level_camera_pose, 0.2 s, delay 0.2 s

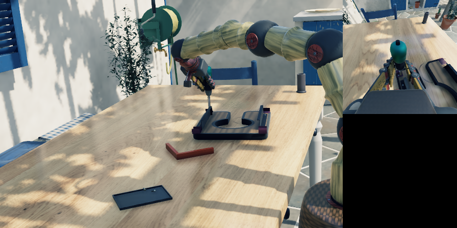R 113 442 2030, 34 64 69, 89 1 -45, 30. Base. Camera 591, -2 26 96, 100 8 0
R528610758534564569589501455030 B500500500

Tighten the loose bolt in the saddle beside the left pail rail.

R528612758534564569589501455000
